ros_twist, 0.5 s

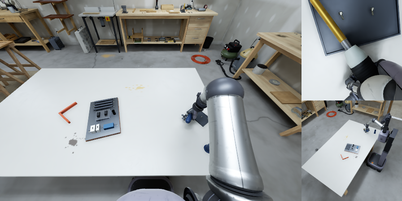R 517 -229 795, 27 73 -62, -46 -47 -75, 0, tips 14 55 98, 18 61 105, 4 32 101, -11 49 102. Base. Head 0 50. Camera 128 -2 1409, 65 0 -76, 0 -100 0

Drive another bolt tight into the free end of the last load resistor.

twist: {linear: {x: 0.009, y: -0.002, z: 0.002}, angular: {x: 0.17, y: -0.17, z: -0.09}}
gripper: {position: 0.000}
thumb: {thumb_x: 0.000, thumb_y: 0.000, thumb_z: 0.000}
index: {index_x: 0.000, index_y: 0.000, index_z: 0.000}
middle: {middle_x: 0.000, middle_y: 0.000, middle_z: 0.000}
ring: {ring_x: 0.000, ring_y: 0.000, ring_z: 0.000}
cmd_vel: {linear: {x: 0.000, y: 0.000}, angular: {z: 0.000}}
head: {pan: 0.00, tilt: 0.00}
